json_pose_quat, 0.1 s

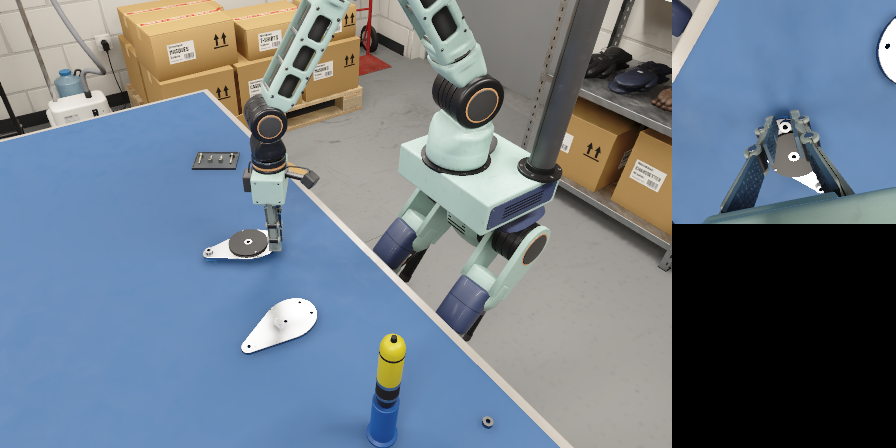R 430 -90 36, 0 -1 -100, 56 83 -1, 21. Camera 769 655 752, -42 -64 -64, -84 54 1
{"arm": {"position": [0.430, -0.090, 0.036], "rotation": [0.001, 0.293, 0.956, -0.003], "gripper": 0.021}}

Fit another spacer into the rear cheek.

{"arm": {"position": [0.430, -0.090, 0.046], "gripper": 0.025}}
